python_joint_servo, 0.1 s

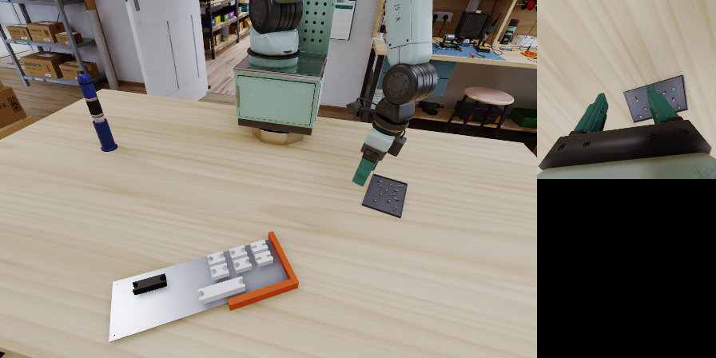R joints -49 48 -3 109 -1 30 -22, 306 273 852, -5 -13 -99, -93 36 0, 67. Camera 897 161 1247, -77 -16 -61, -23 97 3
arm.servo_j([-0.850, 0.840, -0.055, 1.901, -0.025, 0.528, -0.377])
arm.gripper.move(0.067)

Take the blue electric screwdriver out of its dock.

arm.servo_j([-0.780, 0.807, -0.085, 1.969, -0.044, 0.541, -0.402])
